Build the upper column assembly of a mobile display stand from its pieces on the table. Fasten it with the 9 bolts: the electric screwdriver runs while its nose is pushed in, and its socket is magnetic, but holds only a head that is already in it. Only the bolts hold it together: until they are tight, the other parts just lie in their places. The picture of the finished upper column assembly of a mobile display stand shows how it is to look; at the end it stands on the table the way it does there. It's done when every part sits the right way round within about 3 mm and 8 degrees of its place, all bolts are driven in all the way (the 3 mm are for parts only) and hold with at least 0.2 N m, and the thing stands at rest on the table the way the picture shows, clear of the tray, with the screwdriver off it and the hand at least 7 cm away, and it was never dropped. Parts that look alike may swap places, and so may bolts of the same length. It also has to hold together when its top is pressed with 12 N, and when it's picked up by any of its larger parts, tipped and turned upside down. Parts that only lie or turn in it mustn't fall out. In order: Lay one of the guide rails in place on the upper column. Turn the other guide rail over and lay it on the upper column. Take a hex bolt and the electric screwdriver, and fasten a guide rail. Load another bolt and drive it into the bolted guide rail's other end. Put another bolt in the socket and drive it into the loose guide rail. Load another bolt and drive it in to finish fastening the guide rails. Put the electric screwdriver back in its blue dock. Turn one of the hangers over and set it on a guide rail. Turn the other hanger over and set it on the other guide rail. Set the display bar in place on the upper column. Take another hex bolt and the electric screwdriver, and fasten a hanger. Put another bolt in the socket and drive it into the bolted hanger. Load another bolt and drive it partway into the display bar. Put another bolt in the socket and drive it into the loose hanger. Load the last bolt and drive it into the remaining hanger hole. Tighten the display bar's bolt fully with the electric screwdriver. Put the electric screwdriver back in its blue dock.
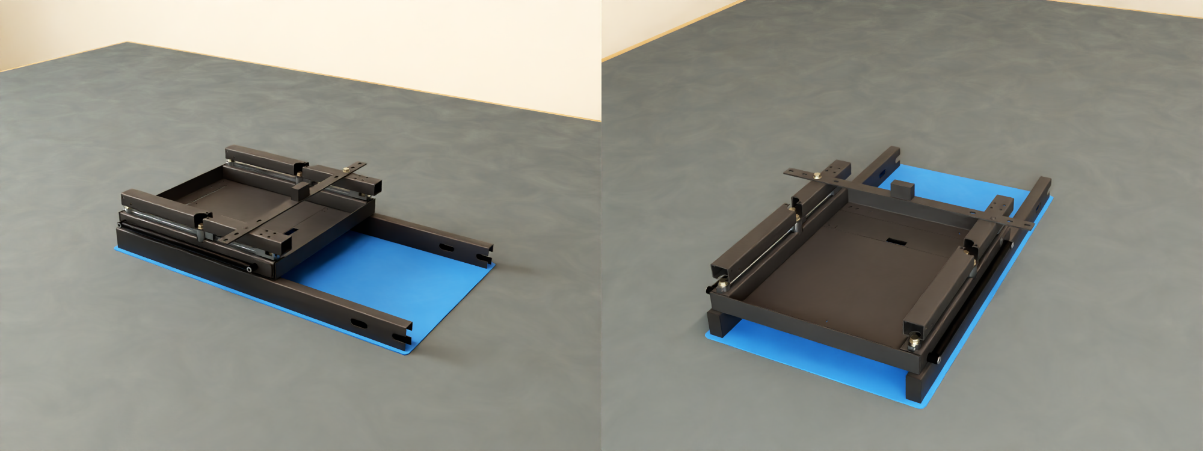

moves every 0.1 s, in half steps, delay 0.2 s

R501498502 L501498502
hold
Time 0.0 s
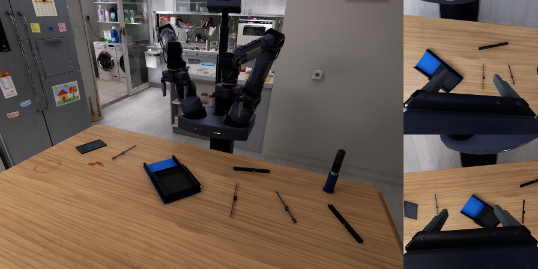C528 R470596537500600500593500463110e452526612 L532601496500600500593500463110e587527550

hold
R501500502
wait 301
R501492502 L501492502
R501478502e500478500 L501478502e500478500
R501460502e500458500 L501460502e500458500
R501450504e499446498 L501450502e499446498
R501452504e499448498 L501452502e499448498
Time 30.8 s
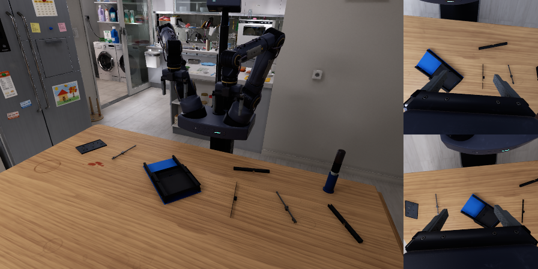C528 R470593536500600500593500463110e452525612 L532598496500600500593500463110e587525550

R501458502e499456498 L501460502e499456498
R501474502 L501474502
hold
hold
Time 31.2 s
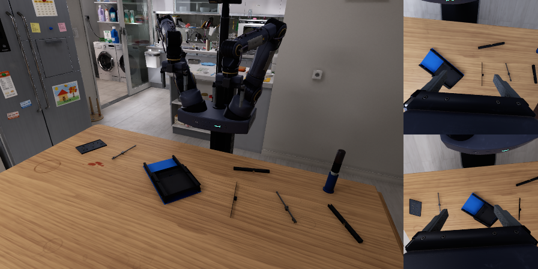C528 R470584537500600500593500463110e452514612 L532588496500600500593500463110e587514550

hold
hold
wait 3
B504496500
B514486500
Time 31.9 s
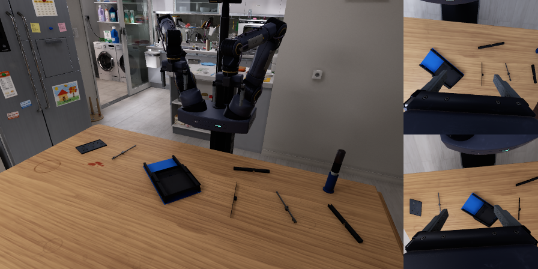C528 R470584537500600500593500463110e452514612 L532588496500600500593500463110e587515550

B526475501
B534467501
B537463501
B535465501
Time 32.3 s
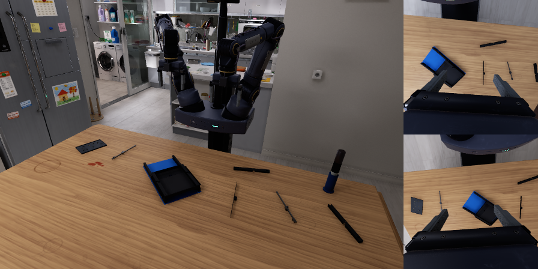C528 R461583533499600500593500463110e440514607 L524588492500600500593500463110e576515545

B528472501
B517484500
hold
hold
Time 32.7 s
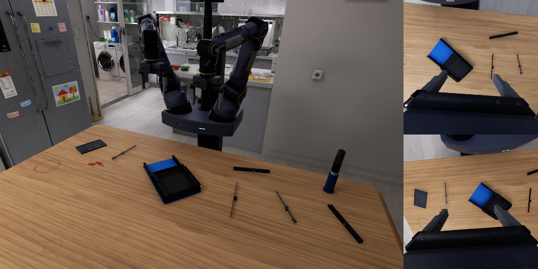C528 R444584525500600500593500464110e427514601 L507588484501600500593500463110e563515539

hold
hold
hold
hold
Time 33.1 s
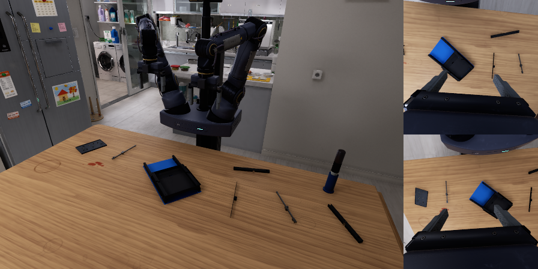C528 R444583525500600500593500464110e425514600 L506588484500600500593500463110e561515539

hold
hold
hold
hold
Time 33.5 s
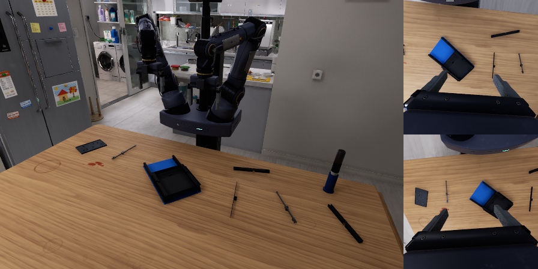C528 R443583525500600500593500463110e425514600 L506588484500600500593500463110e561515538

hold
R497504503500500500460
R487516504500502500460
R472534506500502500460
R456554506500504500500
R444570509500504500460
